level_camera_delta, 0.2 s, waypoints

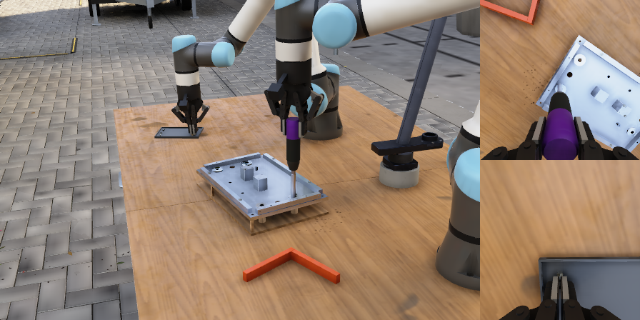R -178 604 1777, 3 100 0, -99 3 13, 2. L 104 405 1182, 0 100 2, -86 -1 52, 31. Camera 1393, -1 38 93, 100 4 0

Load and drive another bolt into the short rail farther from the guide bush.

R500502500500500500498 L500502500500500500469
